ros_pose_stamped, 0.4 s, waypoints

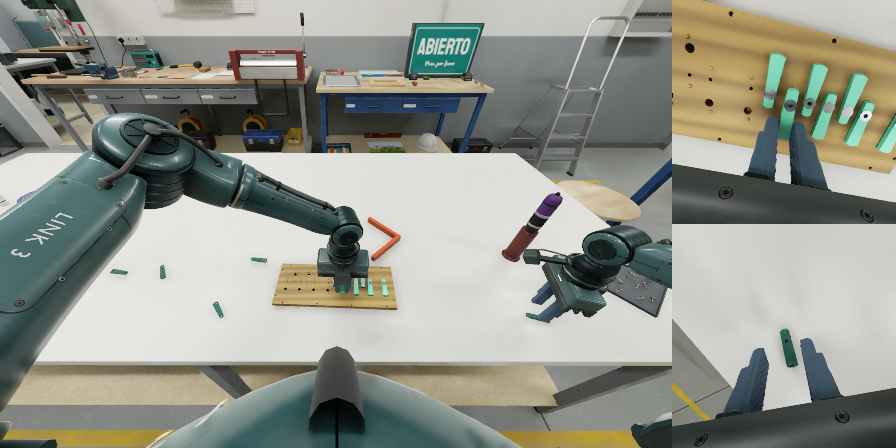R 379 -470 47, 0 0 -100, 96 -28 0, 32. L 440 -15 37, 1 0 -100, -4 -100 0, 13. Base. Head 0 42. Camera 113 0 544, 74 0 -67, 0 -100 0
right_pose: {position: {x: 0.3795, y: -0.4698, z: 0.0471}, orientation: {x: -0.799, y: -0.601, z: 0.001, w: 0.002}}
right_gripper: {position: 0.0323}
left_pose: {position: {x: 0.4403, y: -0.0147, z: 0.0371}, orientation: {x: 1.000, y: -0.019, z: 0.006, w: 0.001}}
left_gripper: {position: 0.0127}
base: {forward: 0.0000, left: 0.0000, turn_left: 0.000}
head: {pan: 0.003, tilt: 0.733}

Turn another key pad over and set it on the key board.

right_pose: {position: {x: 0.3821, y: -0.4698, z: 0.0292}, orientation: {x: -0.802, y: -0.597, z: 0.001, w: 0.002}}
left_pose: {position: {x: 0.4413, y: -0.0134, z: 0.0289}, orientation: {x: 1.000, y: -0.027, z: -0.001, w: 0.001}}
left_gripper: {position: 0.0004}
base: {forward: 0.0000, left: 0.0001, turn_left: 0.000}
